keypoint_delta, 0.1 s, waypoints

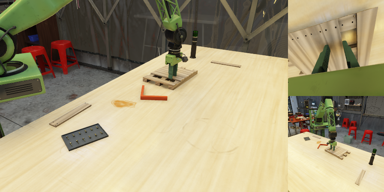R 166 478 1174, -1 100 0, -59 -1 -80, 38. Base. Camera 506, 0 45 89, 100 0 0

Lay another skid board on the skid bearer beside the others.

R498500499508500507499501496 B500500500
